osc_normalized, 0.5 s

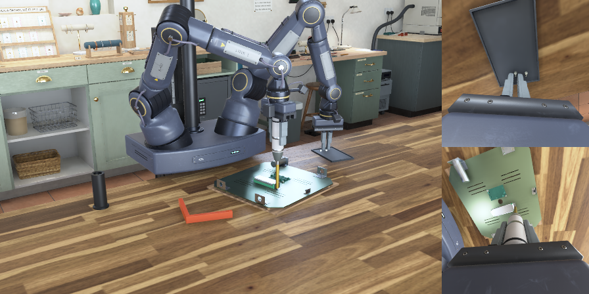R 436 45 179, 1 1 -100, 100 0 1, 35. L 208 464 19, -7 3 -100, -47 -88 0, 8. Base. Camera 1546 -836 614, -81 50 -31, 53 85 -2

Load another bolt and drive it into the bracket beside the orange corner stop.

[0.005, -0.001, -0.010, 0.000, 0.000, 0.000, 1.00, -0.004, -0.001, -0.014, 0.000, 0.000, 0.000, 0.83, 0.000, 0.000, 0.000]
